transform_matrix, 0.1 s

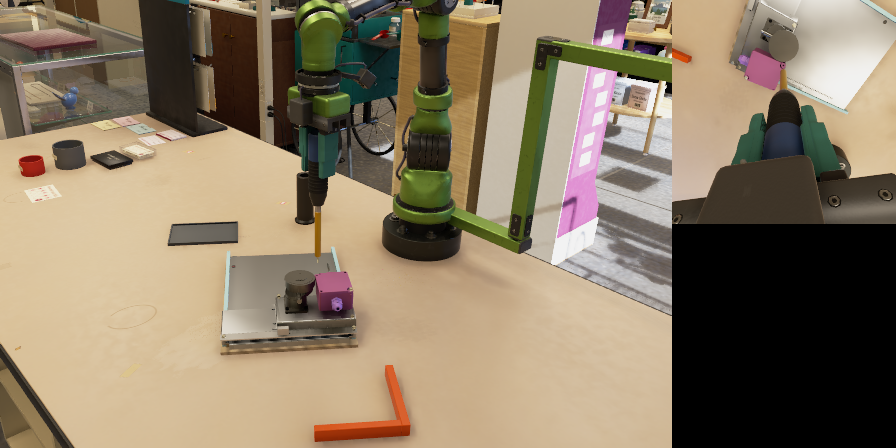R 348 63 280, 0 0 -100, 3 -100 0, 32. Camera 991 820 658, -60 -67 -44, -75 66 2
matrix: 1.000 0.028 -0.003 0.348 0.028 -1.000 0.003 0.063 -0.003 -0.003 -1.000 0.280; gripper: 0.032

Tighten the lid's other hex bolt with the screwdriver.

matrix: 1.000 0.027 -0.003 0.349 0.027 -1.000 0.003 0.064 -0.003 -0.003 -1.000 0.265; gripper: 0.022
